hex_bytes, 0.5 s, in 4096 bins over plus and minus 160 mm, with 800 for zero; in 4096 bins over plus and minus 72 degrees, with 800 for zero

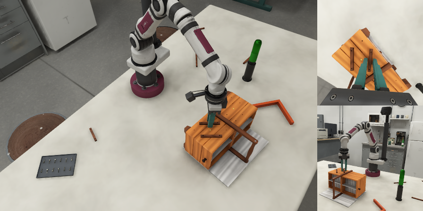R 146 756 524, 0 100 0, 4 0 100, 16. Camera 921, -5 78 63, 100 6 0

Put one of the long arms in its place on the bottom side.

7A38B56D47EB7FA7F9A0C
